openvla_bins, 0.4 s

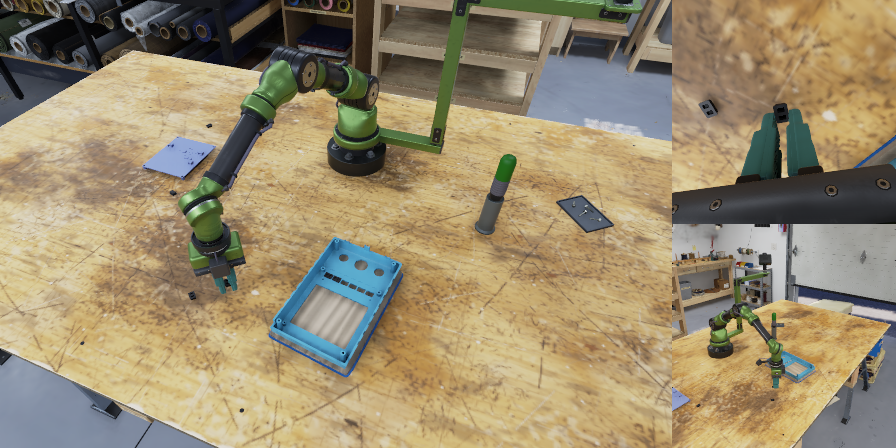R -225 124 839, 1 70 71, 94 -25 22, 12. Camera 1481, -2 -70 -72

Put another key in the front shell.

170 117 116 130 194 195 22
